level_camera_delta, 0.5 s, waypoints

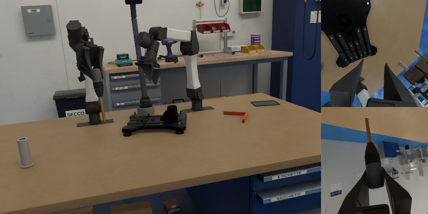R -258 172 1147, 59 50 -63, 70 8 71, 37. L -51 246 1428, -28 89 -37, -40 -45 -80, 54. Camera 1251, -2 26 97, 100 6 0

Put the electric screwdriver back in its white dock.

R367500449512561500490
